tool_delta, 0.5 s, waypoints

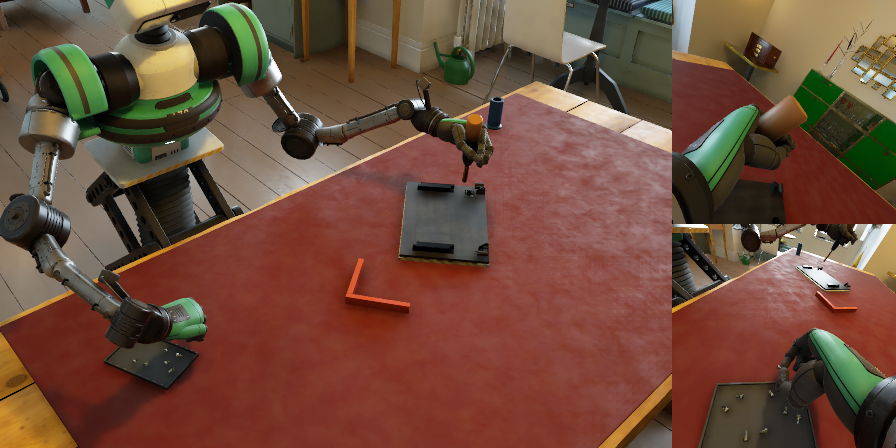R -298 923 954, -20 91 36, 76 -9 64, 0, tips 18 39 106, 19 52 108, 6 44 70, -10 41 62, -22 40 57. L 312 753 1308, 16 33 -93, -98 12 -13, 0, tips 14 -45 121, 23 -45 124, 5 -46 123, -9 -34 67, -21 -35 66. Base. Camera 1720, 0 58 82, 100 0 0

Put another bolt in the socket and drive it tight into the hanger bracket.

R499585474475530518500t500502499i500499500m500500500r500500500l500500500 L576591519473511501500t503480490i493516491m500511493r500496495l501496492 B500500500
